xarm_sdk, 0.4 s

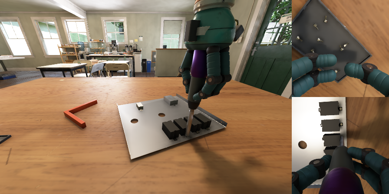R 423 -116 146, 2 -1 -100, -94 -35 -2, 20, tips 0 -18 145, 12 18 146, -12 19 146. L 385 442 55, 0 0 -100, 71 -70 0, 10, tips 0 14 130, 12 -13 131, -12 -13 131. Base. Head 0 24. Camera 194 0 231, 91 0 -41, 0 -100 0
right.set_servo_cartesian([422.6, -115.8, 145.8, -179.0, -1.2, -69.5])
right.set_gripper_position(132)
right.move_thumb(0.0, -18.4, 144.7)
right.move_index(11.5, 17.9, 145.6)
right.move_middle(-11.5, 18.6, 146.4)
left.set_servo_cartesian([385.0, 441.9, 55.2, 180.0, 0.2, 45.3])
left.set_gripper_position(65)
left.move_thumb(0.0, 13.9, 129.5)
left.move_index(11.5, -12.9, 130.9)
left.move_middle(-11.5, -12.7, 131.0)
base.move(0.0, 0.0, 0.0)
head.move(0.0, 24.1)

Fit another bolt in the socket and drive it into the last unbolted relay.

right.set_servo_cartesian([421.9, -115.6, 158.4, -179.2, -1.1, -69.5])
right.set_gripper_position(30)
right.move_thumb(0.0, 12.8, 128.3)
right.move_index(11.5, -5.5, 135.7)
right.move_middle(-11.5, -8.5, 134.5)
left.set_servo_cartesian([384.6, 451.8, 55.4, 179.5, -0.6, 79.6])
left.set_gripper_position(66)
left.move_thumb(0.0, 13.2, 129.4)
left.move_index(11.5, -12.4, 130.8)
left.move_middle(-11.5, -12.1, 130.9)
base.move(0.0, 0.1, 0.0)
head.move(0.0, 24.2)
